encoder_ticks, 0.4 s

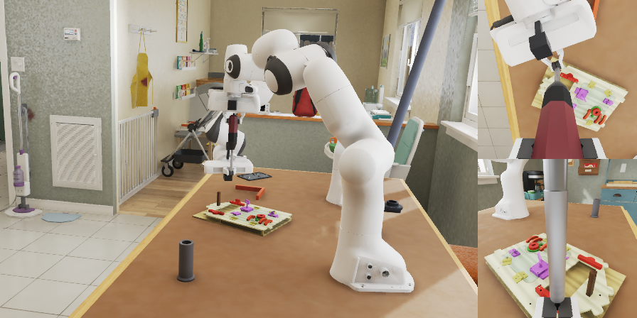R joints -21 38 19 119 60 86 27, 520 -184 128, -34 94 -9, 94 34 0, 1. L joints 20 34 42 77 -23 77 -28, 515 -174 341, 1 0 -100, -100 0 -1, 34. Camera 208 1623 590, 15 -96 -22, -99 -16 4
1813,2484,2264,3399,2730,3027,2358,1,2272,2439,2522,2924,1786,2923,1726,34

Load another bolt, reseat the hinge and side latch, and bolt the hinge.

1813,2483,2264,3399,2730,3029,2359,0,2274,2441,2523,2917,1788,2928,1723,0
